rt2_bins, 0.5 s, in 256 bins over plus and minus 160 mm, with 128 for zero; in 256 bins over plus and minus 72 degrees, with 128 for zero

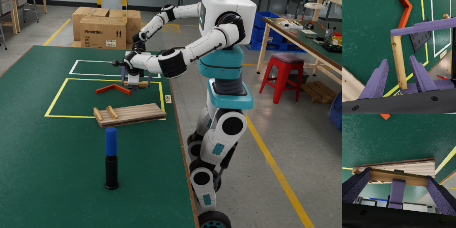R 439 -2 99, 0 71 -71, -100 0 0, 119. L 440 6 99, 0 -70 -71, 1 -71 70, 48. Base. Camera 314 1519 724, -4 -89 -46, -100 0 7

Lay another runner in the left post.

0 128 128 128 128 128 128 0 128 128 128 128 128 128 255 128 128 128
